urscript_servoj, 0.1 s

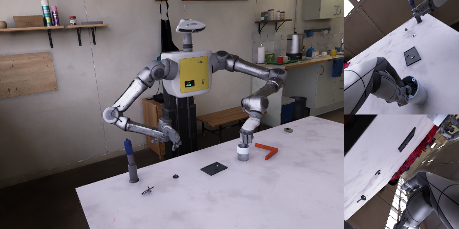R joints -16 51 -41 124 -67 -66 10, 430 -391 888, 57 -82 -1, 82 57 -10, 104, tips 9 -10 133, 25 109 136, 6 112 135, -11 113 132. L joints 64 42 -81 107 62 -41 13, 595 2 840, 0 0 -100, -34 94 0, 0, tips 19 -44 122, 19 -57 124, 7 -49 68, -11 -47 60. Torso joints 727. Base. Camera 1564 -898 1427, -86 43 -29, 46 88 -7
servoj([-0.2720, 0.8912, -0.7229, 2.1568, -1.1765, -1.1606, 0.1699]) # right
rq_move(0) # right
set_thumb([0.009, -0.010, 0.133]) # right
set_index([0.025, 0.109, 0.136]) # right
set_middle([0.006, 0.112, 0.135]) # right
set_ring([-0.011, 0.113, 0.132]) # right
servoj([1.1187, 0.7329, -1.4157, 1.8602, 1.0808, -0.7116, 0.2274]) # left
rq_move(255) # left
set_thumb([0.019, -0.044, 0.122]) # left
set_index([0.019, -0.057, 0.124]) # left
set_middle([0.007, -0.049, 0.068]) # left
set_ring([-0.011, -0.047, 0.060]) # left
set_torso([0.727])
set_base([0.000, 0.000, 0.0000])

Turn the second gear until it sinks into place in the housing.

servoj([-0.2722, 0.8922, -0.7230, 2.1572, -1.1765, -1.1599, 0.1698]) # right
set_index([0.025, 0.112, 0.134]) # right
set_middle([0.006, 0.112, 0.136]) # right
servoj([1.1181, 0.7321, -1.4175, 1.8597, 1.0791, -0.7116, 0.2275]) # left
set_thumb([0.019, -0.043, 0.122]) # left
set_index([0.019, -0.058, 0.124]) # left
set_middle([0.007, -0.048, 0.068]) # left
set_ring([-0.011, -0.046, 0.061]) # left
